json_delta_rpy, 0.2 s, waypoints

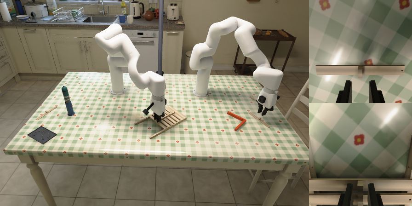R 452 -4 58, 0 0 -100, -76 -65 0, 20. L 380 674 77, 0 0 -100, 89 45 0, 23. Camera 1507 12 891, -82 -3 -57, -4 100 1

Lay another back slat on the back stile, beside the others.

{"right": {"position": {"x": 1.0, "y": 0.1, "z": 19.0}, "rotation": {"roll": -0.1, "pitch": 0.0, "yaw": 0.0}}, "left": {"position": {"x": 0.0, "y": 0.1, "z": 0.1}}}
